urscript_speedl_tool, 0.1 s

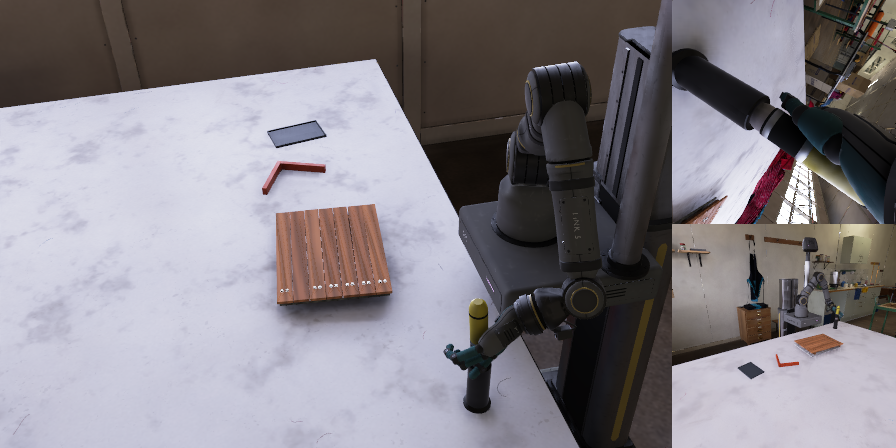R 151 906 890, -65 45 61, -62 14 -77, 0, tips 54 80 67, 19 68 88, 4 71 94. Base. Camera 1802, -4 59 80, 100 6 0

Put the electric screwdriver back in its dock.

speedl(in_tool([0.021, 0.034, -0.056, 0.00, 0.00, 0.00]), a=5)
rq_move(255)
set_thumb([0.000, 0.000, 0.000])
set_index([0.000, 0.000, 0.000])
set_middle([0.000, 0.000, 0.000])
set_base([0.000, 0.000, 0.00])
